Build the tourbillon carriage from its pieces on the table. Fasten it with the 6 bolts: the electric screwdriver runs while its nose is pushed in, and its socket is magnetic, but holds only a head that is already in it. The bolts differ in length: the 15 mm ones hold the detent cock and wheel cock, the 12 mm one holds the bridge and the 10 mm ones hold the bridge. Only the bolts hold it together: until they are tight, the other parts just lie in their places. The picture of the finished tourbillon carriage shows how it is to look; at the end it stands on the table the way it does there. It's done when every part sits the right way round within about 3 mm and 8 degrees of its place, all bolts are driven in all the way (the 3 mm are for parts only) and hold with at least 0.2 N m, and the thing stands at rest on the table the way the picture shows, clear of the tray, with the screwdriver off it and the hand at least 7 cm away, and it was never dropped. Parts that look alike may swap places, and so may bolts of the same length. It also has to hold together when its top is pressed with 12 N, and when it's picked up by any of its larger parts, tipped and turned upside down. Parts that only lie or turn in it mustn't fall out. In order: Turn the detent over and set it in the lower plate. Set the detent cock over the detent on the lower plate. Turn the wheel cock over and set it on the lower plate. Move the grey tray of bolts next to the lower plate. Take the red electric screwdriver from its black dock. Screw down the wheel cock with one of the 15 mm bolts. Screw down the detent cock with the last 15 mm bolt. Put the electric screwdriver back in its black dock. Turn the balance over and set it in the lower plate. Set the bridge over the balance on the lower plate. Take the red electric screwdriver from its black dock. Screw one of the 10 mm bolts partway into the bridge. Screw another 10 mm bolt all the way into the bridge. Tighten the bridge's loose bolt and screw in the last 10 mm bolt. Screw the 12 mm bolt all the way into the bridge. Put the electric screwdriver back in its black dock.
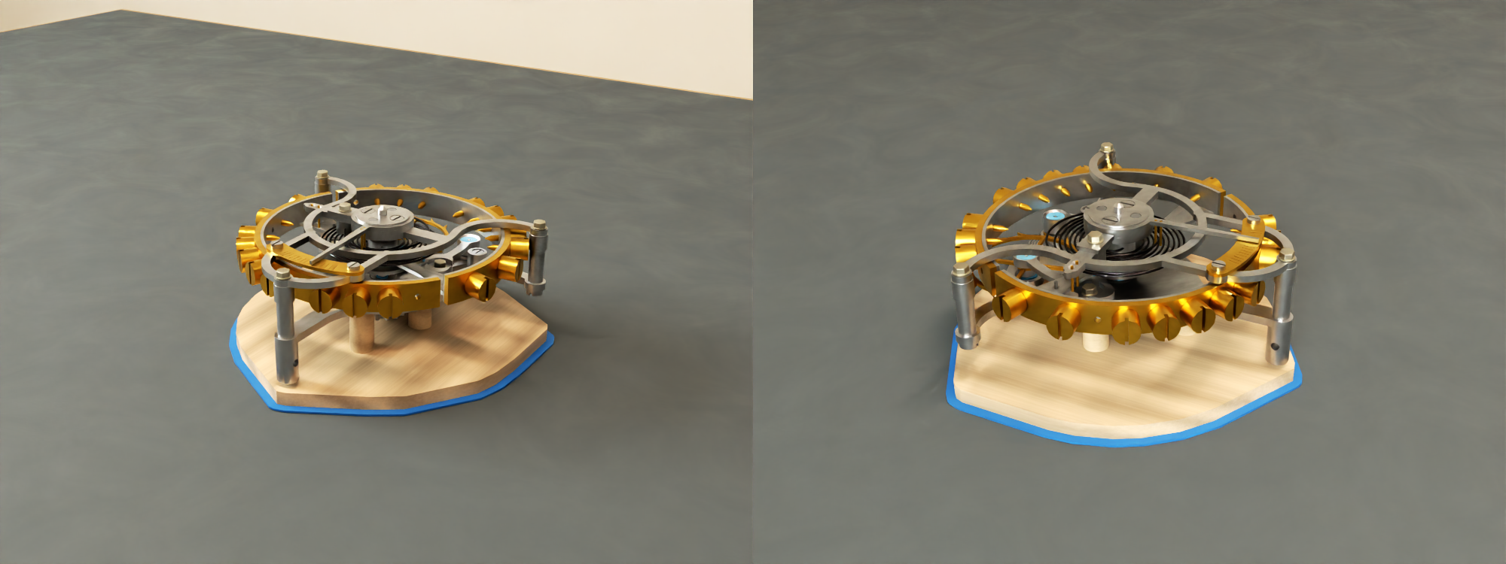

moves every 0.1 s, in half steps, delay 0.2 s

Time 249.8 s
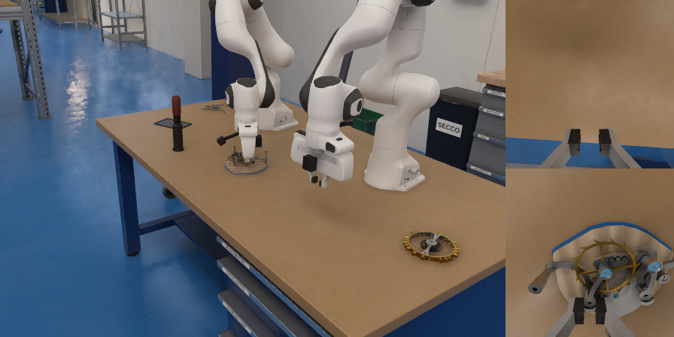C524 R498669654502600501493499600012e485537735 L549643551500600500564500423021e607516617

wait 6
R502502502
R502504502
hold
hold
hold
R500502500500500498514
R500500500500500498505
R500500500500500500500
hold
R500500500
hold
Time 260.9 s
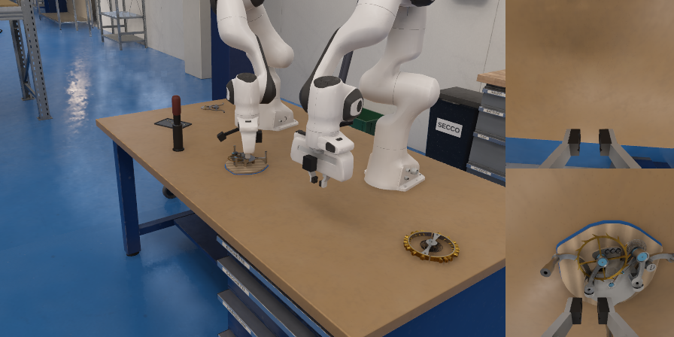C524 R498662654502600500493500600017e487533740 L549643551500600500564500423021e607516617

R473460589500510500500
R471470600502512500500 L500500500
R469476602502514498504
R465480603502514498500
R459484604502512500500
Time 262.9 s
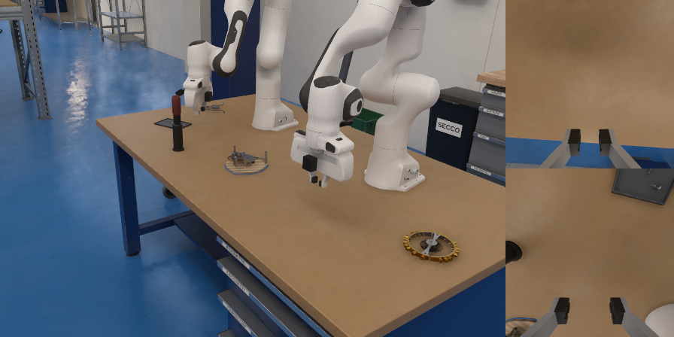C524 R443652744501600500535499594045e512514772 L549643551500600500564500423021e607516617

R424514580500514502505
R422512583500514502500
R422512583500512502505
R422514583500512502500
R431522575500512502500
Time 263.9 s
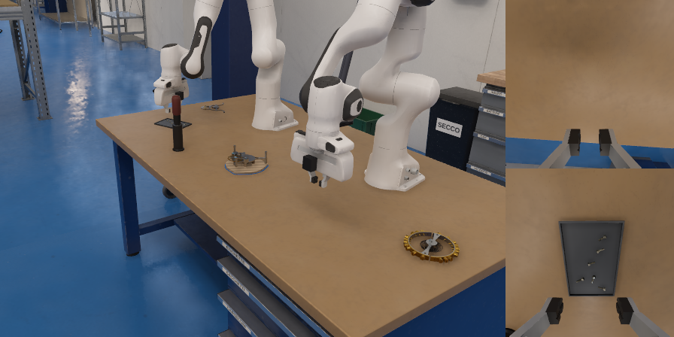C524 R411663777500600500552500586060e481523787 L549643551500600500564500423021e607516617

hold
hold
R500500500500500502497
hold
hold
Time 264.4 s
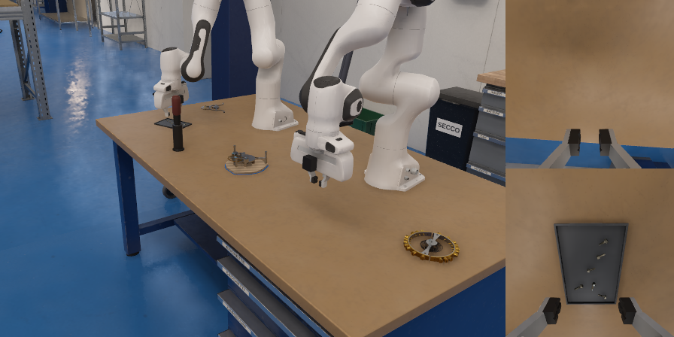C524 R411665777500600500552500586065e480524788 L549643551500600500564500423021e607516617

R500500500500500500507
hold
hold
hold
hold
hold
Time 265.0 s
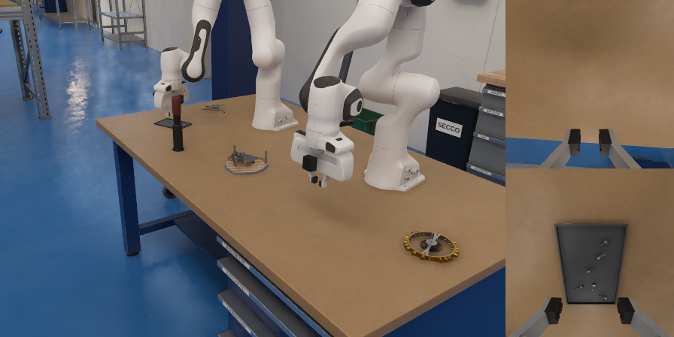C524 R411665777500600500552500586062e480524788 L549643551500600500564500423021e607516617

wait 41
R500502500
R498514502
R495528505
R495536505
R497534505
R498530502
R498526502502500502500
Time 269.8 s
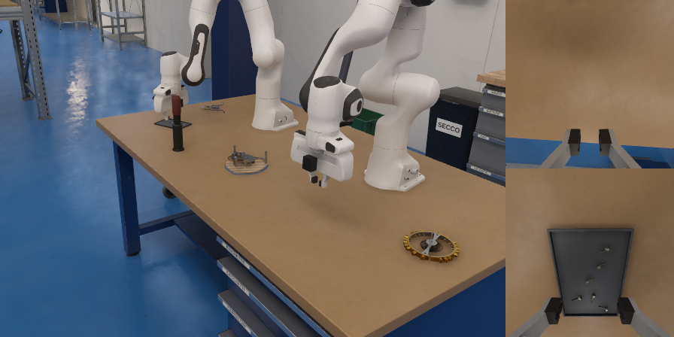C524 R411671778500600500552500586062e474528789 L549643551500600500564500423021e607516617

R500520500
R500516500
R500510500
R500508500
R500506500
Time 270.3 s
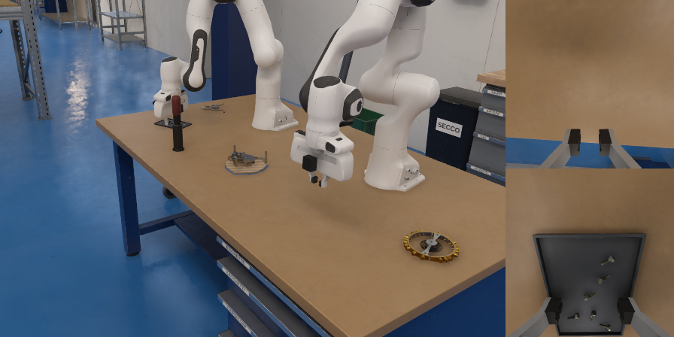C524 R410676778500600501552499586062e469531788 L549643551500600500564500423021e607516617

hold
R500502500
hold
R500502500
R500502500
hold
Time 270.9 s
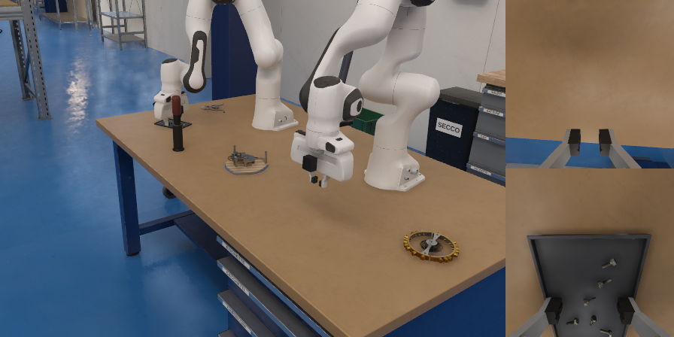C524 R410677778499600501552500586062e468532788 L549643551500600500564500423021e607516617

R500504500
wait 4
Re498504519
hold
hold
R500502500
R500500500 L500500500
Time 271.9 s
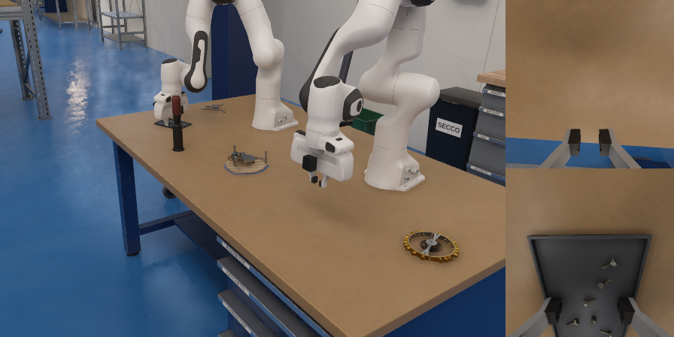C524 R410677778499600501552500586061e468532791 L549644551500600500564500423021e607516617

hold
hold
R500500500500500500518
hold
hold
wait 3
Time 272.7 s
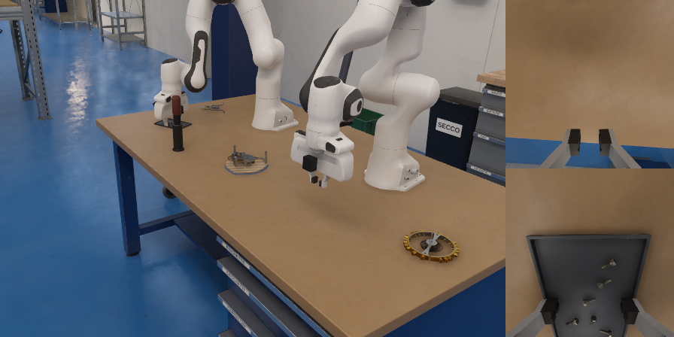C524 R410677779500600501552500585070e468532791 L549644551500600500564500423021e607516617

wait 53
R500494500
R500488498
R498474498
R498460500
R495440495
R495424487
R488408472
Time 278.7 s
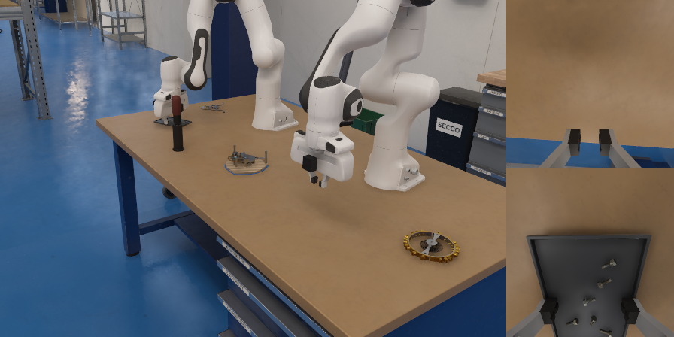C524 R410673778500600501552500585070e474528791 L549643551500600500564500423021e607516617

R488402462
R486398450
R483398446
R481398447
R480398449
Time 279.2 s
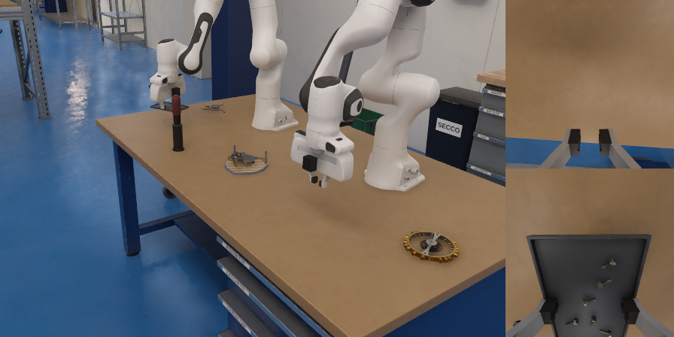C524 R408650769499600501552500585070e492518783 L549644551500600500564500423021e607516617

R481398447
R480398441
R481402436
R483406432
R487416423
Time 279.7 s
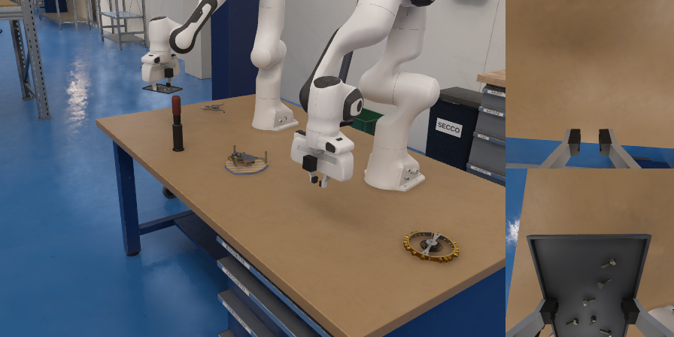C524 R403626755500600501552499585070e505515775 L549643551500600500564500423021e607516617

R491426412
R499452400
R505478393
R517496391
R524498393
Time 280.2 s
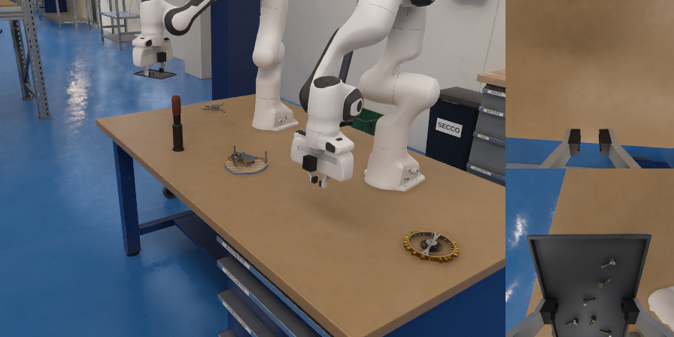C524 R402610733500600501552499585070e506515772 L549643551500600500564500423021e607516617

R531496396
R537496397
R543498400
R550502401
R555508408
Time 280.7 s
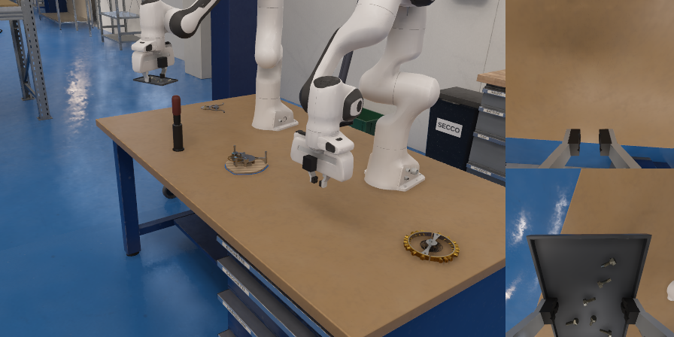C524 R409610706500600501552499585070e501516770 L549643551500600500564500423021e607516617

R559512409
R562516410
R564520412e471510489
R567524417
R570526419
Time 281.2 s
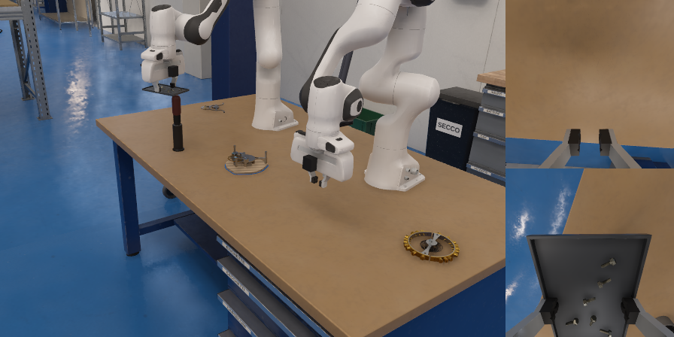C524 R424614682499600501552499585070e495518766 L549643551500600500564500423021e607516617

R574524418
R574524420
R577526424
R575530426
R576530428
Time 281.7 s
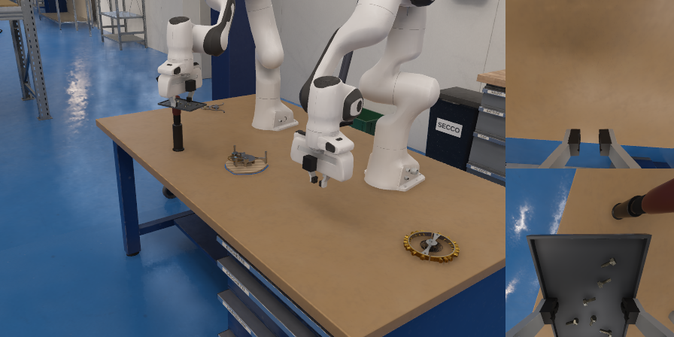C524 R443622661499600501552499585070e488523760 L549643551500600500564500423021e607516617

R576530428
R576530428
R574534428
R576534428
R576532428
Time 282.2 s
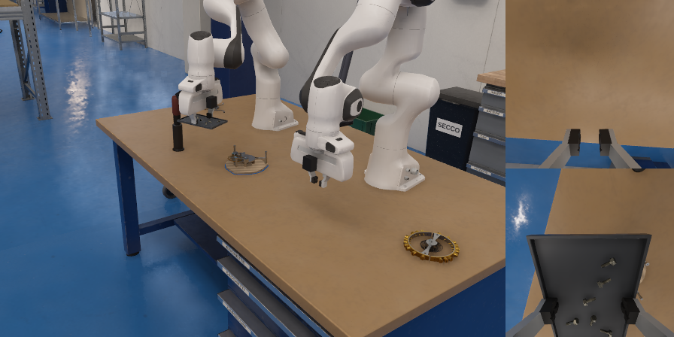C524 R463632643500600501552499585070e482531747 L549643551500600500564500423021e607516617

R576532432
R575536436
R577540438
R577542438
R579544437
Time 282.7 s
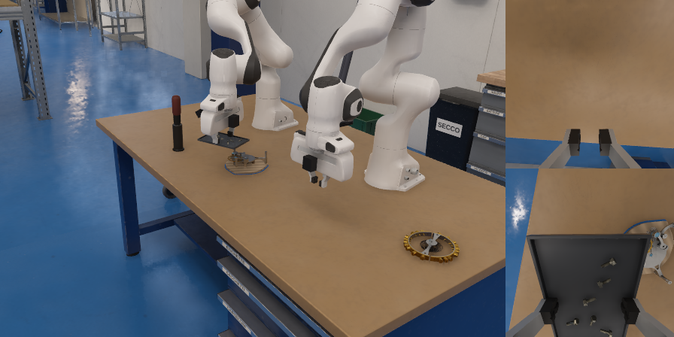C524 R482643625500600502552499585070e483542731 L549643551500600500564500423021e607516617

R577546438
R577544438
R575544438
R564550451
R545560469
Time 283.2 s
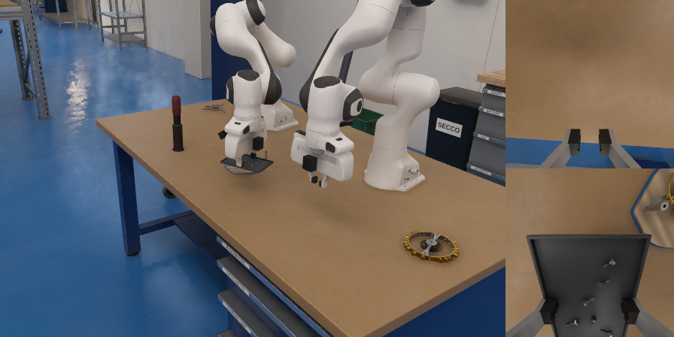C524 R502656609500600502552499585070e490558715 L549643551500600500564500423021e607516617

R521562484e506548476
R507556493 L500500500
R498538498
R500522500
R500510498
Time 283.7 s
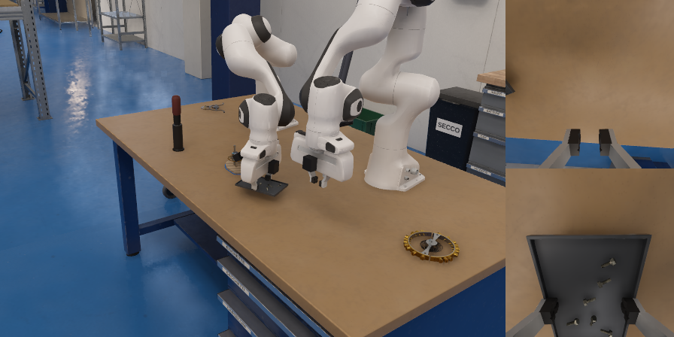C524 R511672604499600502552499585070e493570709 L549644551500600500564500423021e607516617

R498510500
hold
R498498498
R500494498
hold
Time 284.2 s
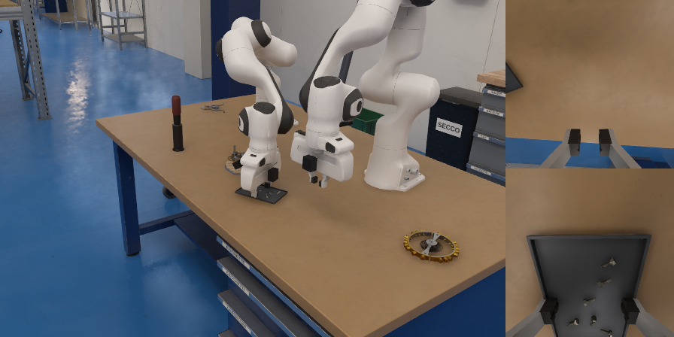C524 R511677604500600501552499586070e493572708 L549644551500600500564500423021e607516617

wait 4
R500496500
hold
R500498500
hold
R500498502
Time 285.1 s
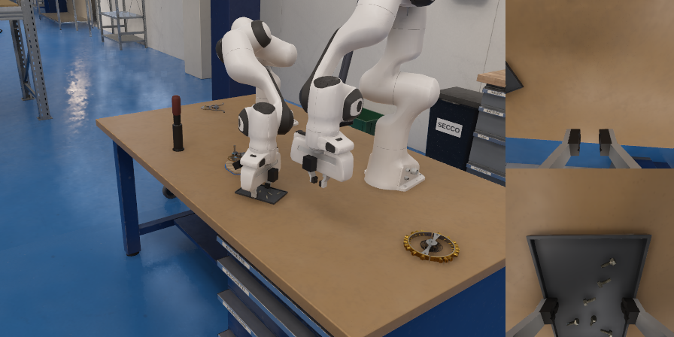C524 R511677604500600501552499586070e493572708 L549644551500600500564500423021e607516617

hold
R500496500
R500498498
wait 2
R500500500
hold
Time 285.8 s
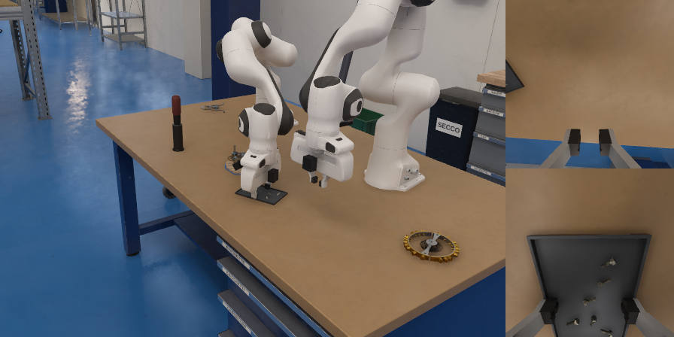C524 R511677604499600501552500585070e493573708 L549644551500600500564500423021e607516617

R500502500
hold
R500504500
hold
R500500500500500500500
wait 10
R502498500500500500490
R502498500500500500490
R502498500500500500490
R500498500500500500495
R498502500502500500504
hold
hold
